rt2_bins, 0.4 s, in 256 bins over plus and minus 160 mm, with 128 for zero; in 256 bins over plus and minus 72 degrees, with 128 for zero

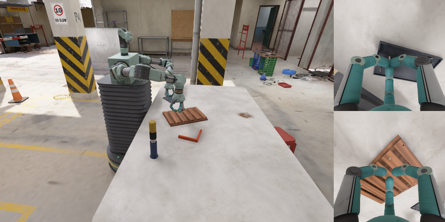R 506 -300 101, -1 0 -100, -67 74 1, 13, tips 0 -15 133, 13 7 133, -12 8 132. L 376 173 14, 0 -1 -100, 100 -3 0, 1, tips 0 9 131, 8 -4 131, -7 -4 131. Base. Camera 585 -1430 702, -13 88 -47, 99 14 0

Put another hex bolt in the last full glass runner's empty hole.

0 128 128 128 128 128 128 231 128 128 128 128 128 128 128 128 128 133 131 131 128 128 129 255 128 128 128 128 128 128 128 128 128 128 128 128
